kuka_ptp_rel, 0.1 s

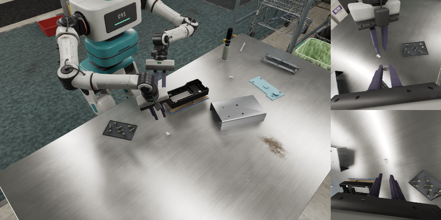R joints 79 38 -78 76 -85 82 -110, 551 -168 876, -1 31 -95, -55 -79 -26, 27. L joints 71 15 -75 103 56 -76 26, 480 -91 913, 35 -41 -84, -83 -55 -8, 22. Torso joints 336. Base. Camera 1119 -791 1745, -46 54 -70, 75 66 1

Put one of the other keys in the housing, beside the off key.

R: PTP_REL {A1 0.95, A2 -3.72, A3 -1.90, A4 -3.18, A5 -2.50, A6 1.21, A7 -3.85}
L: PTP_REL {A1 -0.03, A2 1.01, A3 1.00, A4 -0.80, A5 2.87, A6 -3.83, A7 3.33}
L: GRIP(15.7)
